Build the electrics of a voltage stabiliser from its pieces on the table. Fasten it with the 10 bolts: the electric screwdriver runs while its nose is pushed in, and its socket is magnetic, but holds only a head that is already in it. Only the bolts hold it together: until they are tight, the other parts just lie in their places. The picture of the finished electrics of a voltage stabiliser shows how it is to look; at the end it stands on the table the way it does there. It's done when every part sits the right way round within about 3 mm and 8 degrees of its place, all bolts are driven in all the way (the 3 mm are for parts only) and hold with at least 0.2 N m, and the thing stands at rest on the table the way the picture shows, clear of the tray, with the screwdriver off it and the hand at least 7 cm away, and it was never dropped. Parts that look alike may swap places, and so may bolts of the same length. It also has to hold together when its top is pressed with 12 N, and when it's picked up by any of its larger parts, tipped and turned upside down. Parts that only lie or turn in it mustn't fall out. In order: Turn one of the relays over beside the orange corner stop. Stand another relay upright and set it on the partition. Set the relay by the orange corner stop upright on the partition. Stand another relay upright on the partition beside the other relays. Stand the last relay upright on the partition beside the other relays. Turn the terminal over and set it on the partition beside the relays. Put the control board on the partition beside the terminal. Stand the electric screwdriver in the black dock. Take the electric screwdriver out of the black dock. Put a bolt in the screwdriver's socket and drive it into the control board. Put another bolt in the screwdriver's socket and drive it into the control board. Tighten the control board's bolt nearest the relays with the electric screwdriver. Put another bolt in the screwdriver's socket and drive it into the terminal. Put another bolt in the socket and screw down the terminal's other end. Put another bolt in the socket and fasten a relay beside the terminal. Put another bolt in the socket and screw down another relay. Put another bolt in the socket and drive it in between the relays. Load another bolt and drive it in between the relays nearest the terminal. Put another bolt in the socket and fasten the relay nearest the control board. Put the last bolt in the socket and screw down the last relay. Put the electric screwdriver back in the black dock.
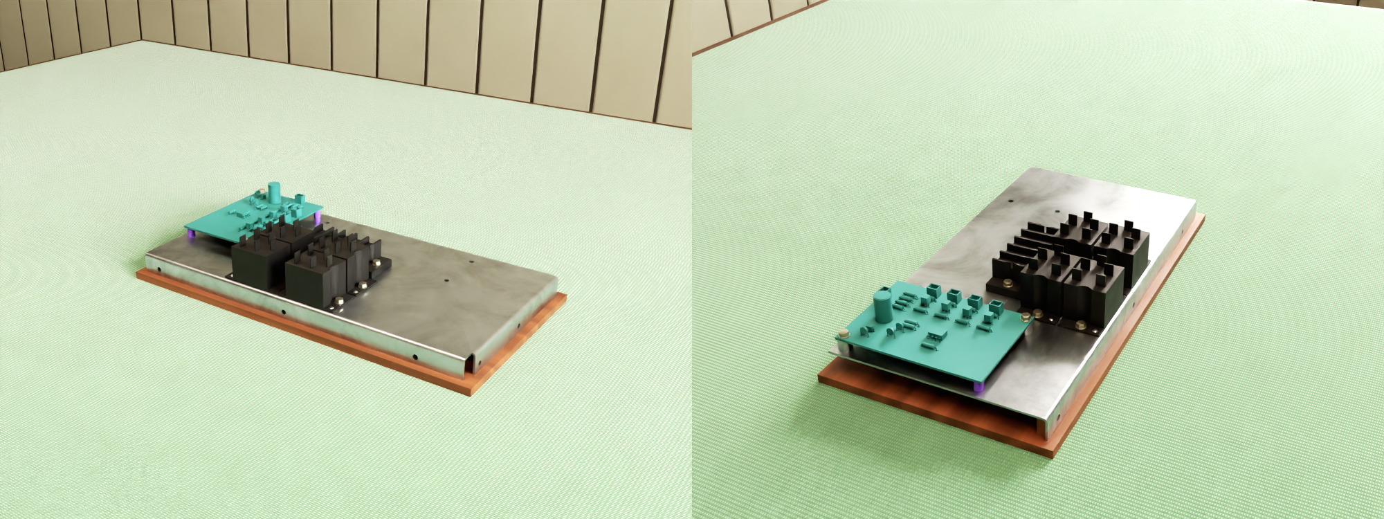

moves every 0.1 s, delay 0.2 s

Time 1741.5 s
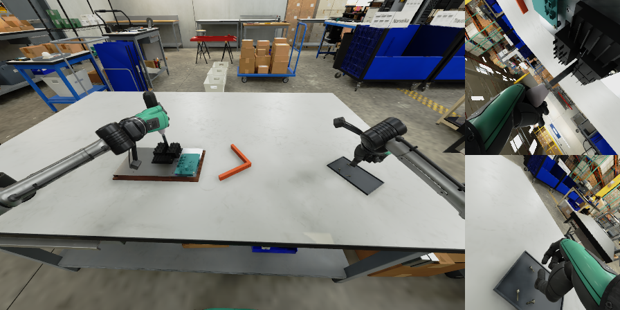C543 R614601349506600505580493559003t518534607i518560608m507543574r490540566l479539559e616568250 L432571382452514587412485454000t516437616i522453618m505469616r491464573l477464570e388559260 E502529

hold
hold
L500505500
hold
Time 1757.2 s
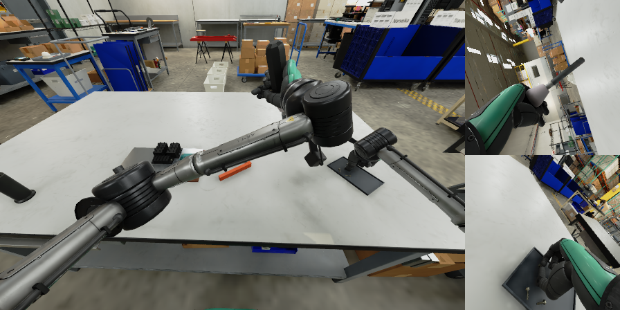C543 R612608350506600505577492564000t518538606i519554608m507543574r490540566l479539559e615570249 L521538348434530569432517428000t516437616i522453618m505469616r491464573l477464570e460560292 E502529

Rt500501499i500498499m500500497r500500498l500500498
Rt500502499i500497499r500500497
Rt500502500m500500497r500500497l501500497
R500498499m500500497r500500497
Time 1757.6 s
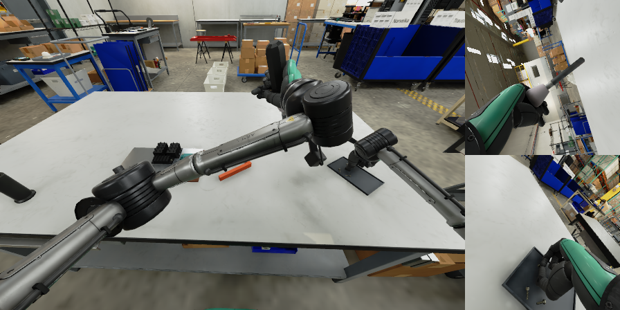C543 R612608350505600505577493564000t518539606i519552608m507543573r490540566l479539559e613573249 L521538348434530569432517428000t516437616i522453618m505469616r491464573l477464570e460560292 E502529

R500497499i500498499r500501498l500501499
R500495499t500501499
R500495499
Ri500499499
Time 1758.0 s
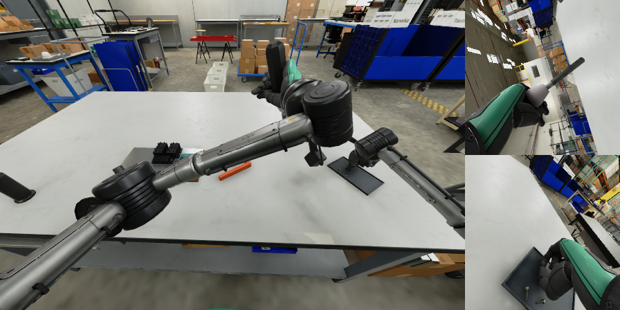C543 R612608349505600505577493564000t518539606i519552608m507544569r490540562l479540556e613573249 L521538348434530569432517428000t516437616i522453618m505469616r491464573l477464570e460560292 E502529

R500498500m499500501
Rr500500501
Rm500500501
hold
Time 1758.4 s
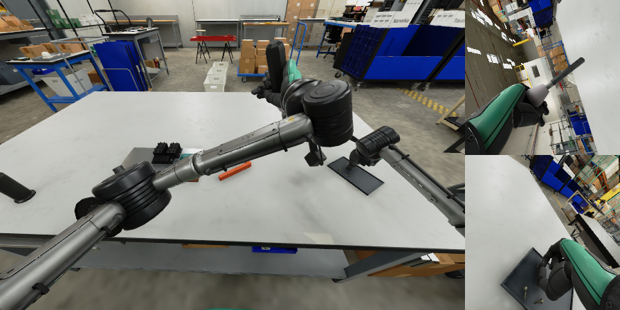C543 R612607349506600505577493564000t517539606i519552608m507543569r490541562l478540556e614572249 L521538348434530569432517428000t516437616i522453618m505469616r491464573l477464570e460560292 E502529

Rl501499501
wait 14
R499497499
R499487499
R499476499501499501500
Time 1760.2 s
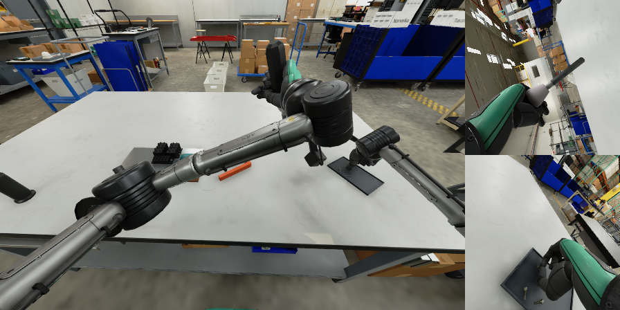C543 R612607349506600505577493564000t517539606i519552608m507543570r490541563l479539557e614572249 L521538348434530569432517428000t516437616i522453618m505469616r491464573l477464570e460560292 E502529

R492473499505494505500
R483477497509490509500
R479482496510489511500
R478487496510488512500
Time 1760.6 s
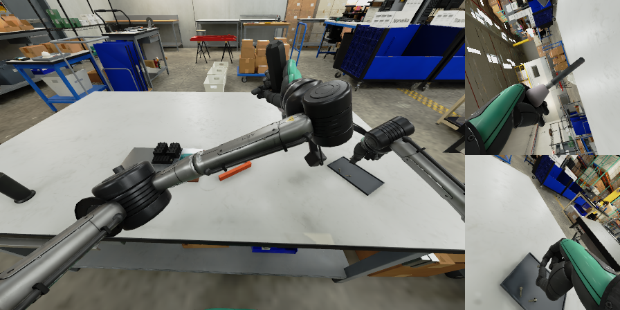C543 R610598349501600510573493567000t517539606i519552608m507543570r490541563l479539557e615570248 L521538348434530569432517428000t516437616i522453618m505469616r491464573l477464570e460560292 E502529

R478491497510488513500
R479493497510488514500
R480493497509488514500
R481493497508488514500
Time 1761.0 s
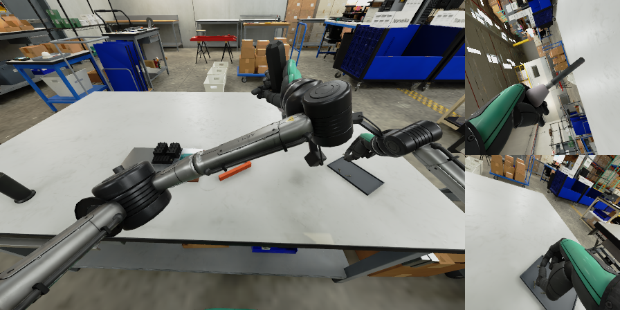C543 R600593349481596523562494578000t517539606i519552608m507543570r490541563l479539557e619570240 L521538348434530569432517428000t516437616i522453618m505469616r491464573l477464570e460560292 E502529

R481493498508488514500e503500486
R482493498507488514500
R483494497506488515500
R483495497506489516500
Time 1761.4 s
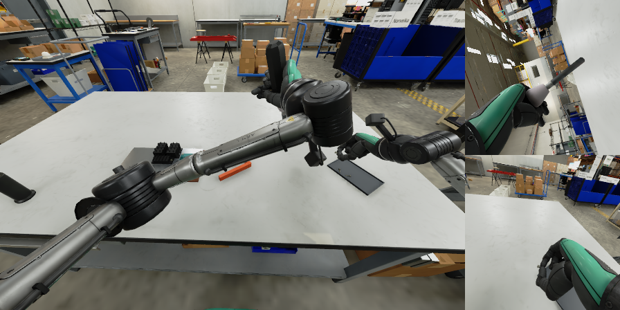C543 R591590348458586528549495587000t517539606i519552608m507543570r490541563l479539557e620570233 L521538348434530569432517428000t516437616i522453618m505469616r491464573l477464570e459560292 E502529

R482495498506489516500
R482495499505488515500
R482494499504488515500
R481495499503488516500
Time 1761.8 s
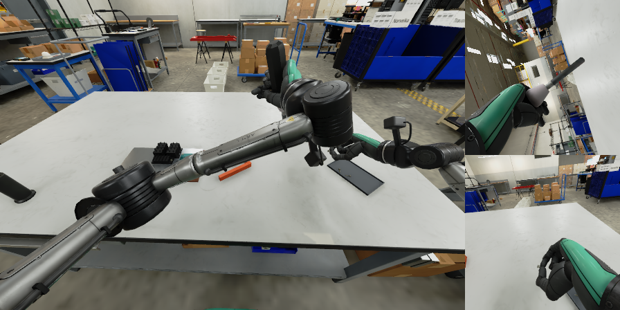C543 R582587347436572526534497594000t517539606i519552608m507543570r490541563l479539557e619573230 L521538348434530569432517428000t516437616i522453618m505469616r491464573l477464570e459560292 E502529

R481496498503488516500
R481496498502488516500
R481495499502488516500
R480495500501488516500
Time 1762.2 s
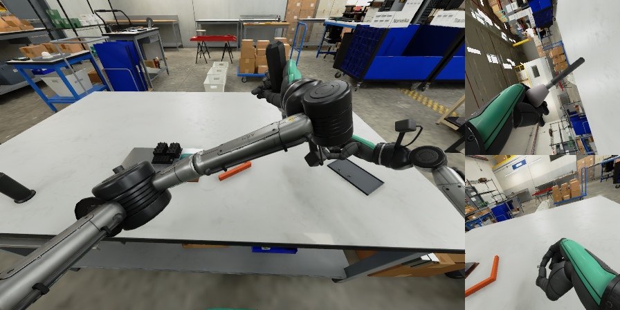C543 R574585346418555516518498598000t517539606i519552608m507543570r490541563l479539557e615579232 L521538348434530569432517428000t516437616i522453618m505469616r491464573l477464570e460560292 E502529

R479495500500488516500
R479495500499488516500
R479495500499489516500
R478495500499489516500
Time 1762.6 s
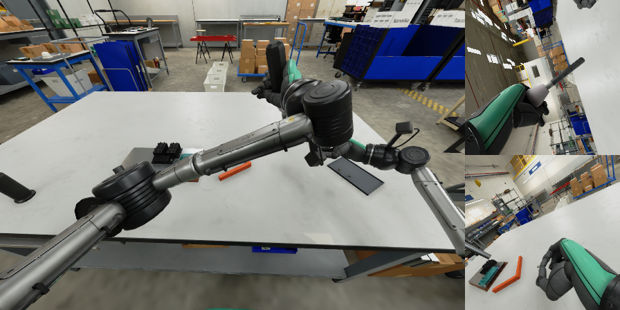C543 R565582346406534501501499600000t517539606i519552608m507543570r490541563l479539557e608584238 L521538348434530569432517428000t516437616i522453618m505469616r491464573l477464570e460560292 E502529

R477495500498488515500
R476494500497488515500
R475493498496489515500
R475493497496490514500 L501500499
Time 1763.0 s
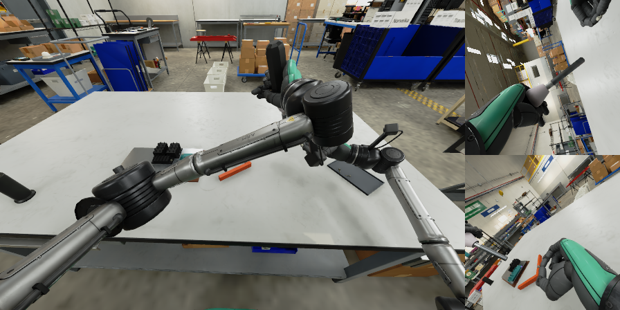C543 R556579345402512484484500599000t517539606i519552608m507543570r490541563l479539557e600588246 L521538348434530569432517428000t516437616i522453618m505469616r491464573l477464570e460560292 E502529

R478493496497492510500 L503505499e498495503
R483495495498495505500t501501500 L505511500e496492504
R490497496 L505514501
R497498498500500501500 L506514500500500499500
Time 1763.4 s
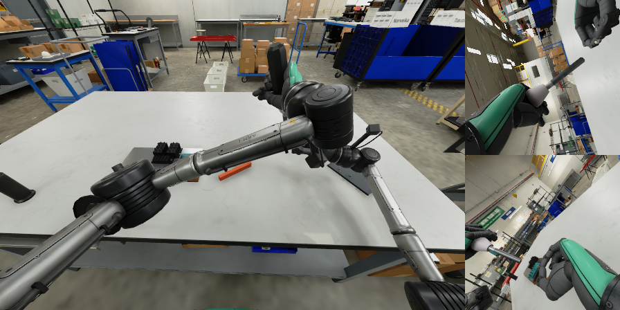C543 R547576344404494472472500596000t517539606i519552608m507543570r490541563l479539557e593590251 L521539348434530569432517428000t516437616i522453618m505469616r491464573l477464570e459559292 E502529

L504509499
hold
hold
R499499499
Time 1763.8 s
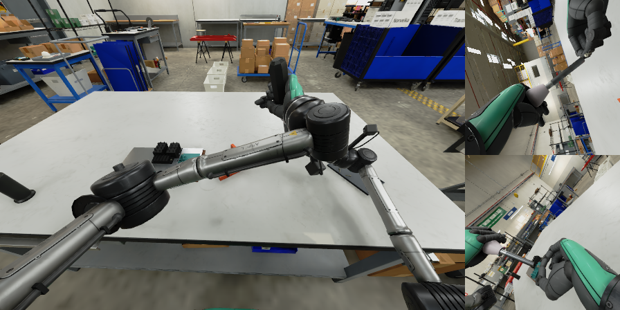C543 R545575343405492470470500595000t518539606i519552608m507543570r490541563l479539557e592591251 L523544349434529569433518428000t516437616i522453618m505469616r491464573l477464570e459559292 E502529

hold
hold
L500499499
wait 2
Rt500504499i501496498
Rt501508496i502492495m500500499r500500499l500501499
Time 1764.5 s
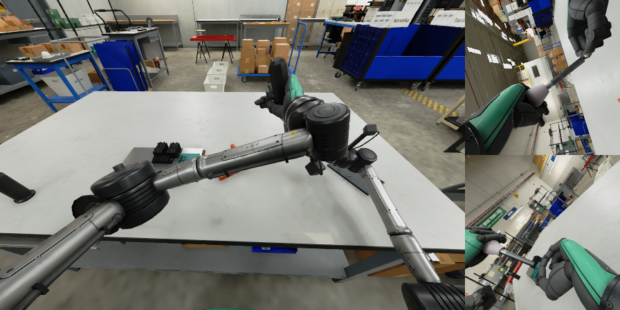C543 R545575343405492470470500595000t518539606i519552608m507543570r490541563l479539557e592591251 L523544349434529569433518428000t516437616i522453618m505469616r491464573l477464570e459559292 E502529

Rt502513492i503488491m500500497r500500497l500500498
Rl500500498
R500500500t501514492i503487491m500500497r500500497l500500498
Rm500500497r500501497l500501498
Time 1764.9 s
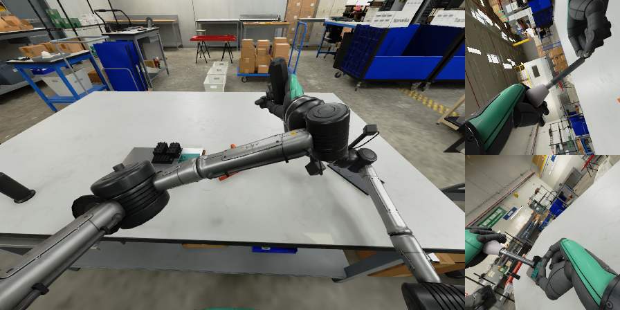C543 R545575343405492470470500595000t518539606i519551608m507543568r490541561l479540555e592591251 L523544349434529569433518428000t516437616i522453618m505469616r491464573l477464570e459559292 E502529

Rm500500497l500501498
R500499499m500501498r499501498l500501498
Rm500501498r499501498l500501498
hold
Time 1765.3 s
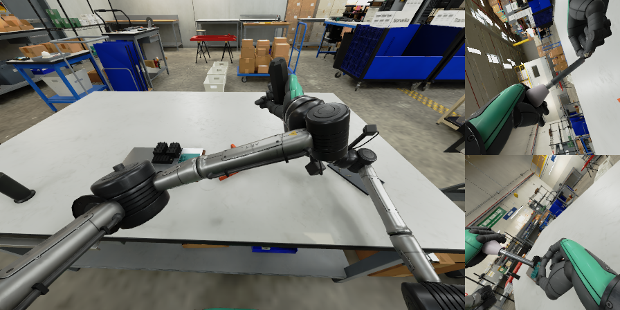C543 R545575343405492470470500595000t518540606i519552608m507544564r490541558l479541552e592591251 L523544349434529569433518428000t516437616i522453618m505469616r491464573l477464570e459559292 E502529

Rm500501499r500501499
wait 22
L500499499
L501501499e499495502
L502503500
L501502500e498492503
L501502499
